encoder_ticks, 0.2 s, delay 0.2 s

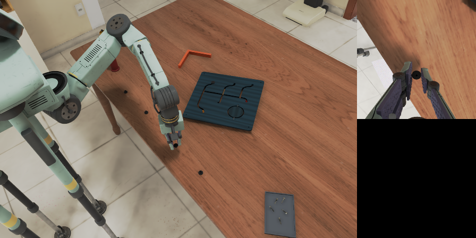R joints -16 111 91 121 -107 -78 -167, 511 -292 67, 0 0 -100, 90 -44 0, 17. Torso joints 590. Base. Camera 198 -920 1014, 31 57 -76, 80 -59 -11
1863,3307,3085,3430,826,1155,146,17,590,0,0,2048

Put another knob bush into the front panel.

1791,3293,3083,3334,822,1116,307,0,590,0,0,2048
